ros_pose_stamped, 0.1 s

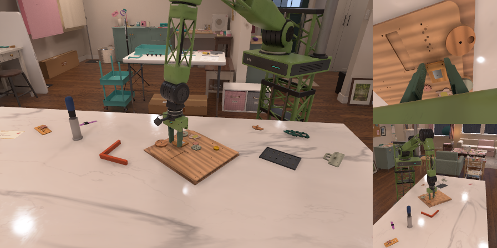R 786 200 33, 1 0 -100, 28 -96 0, 42. Base. Camera 1166 1023 593, -41 -79 -45, -89 46 0
pose: {position: {x: 0.7856, y: 0.1996, z: 0.0328}, orientation: {x: -0.990, y: -0.144, z: -0.003, w: 0.002}}
gripper: {position: 0.0418}
base: {forward: 0.0000, left: 0.0000, turn_left: 0.000}

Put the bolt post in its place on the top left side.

pose: {position: {x: 0.7858, y: 0.2003, z: 0.0311}, orientation: {x: -0.990, y: -0.144, z: -0.001, w: 0.001}}
gripper: {position: 0.0335}
